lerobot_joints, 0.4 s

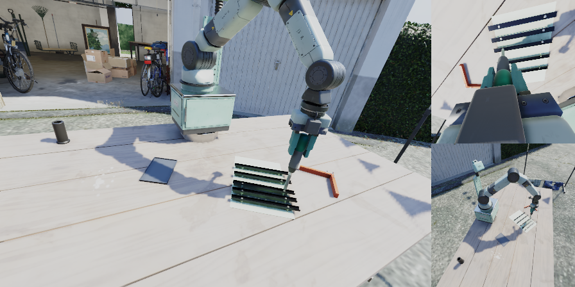R joints -18 45 -5 91 4 43 46, 519 109 178, 1 0 -100, -56 -83 0, 34. Camera 861 -373 451, -77 43 -47, 43 90 11
{"j1.pos": -18.3, "j2.pos": 45.5, "j3.pos": -4.7, "j4.pos": 91.2, "j5.pos": 4.5, "j6.pos": 43.3, "j7.pos": 45.7, "grip.pos": 36}

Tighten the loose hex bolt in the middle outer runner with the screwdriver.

{"j1.pos": -18.7, "j2.pos": 46.3, "j3.pos": -5.0, "j4.pos": 90.3, "j5.pos": 4.2, "j6.pos": 43.9, "j7.pos": 46.2, "grip.pos": 0}
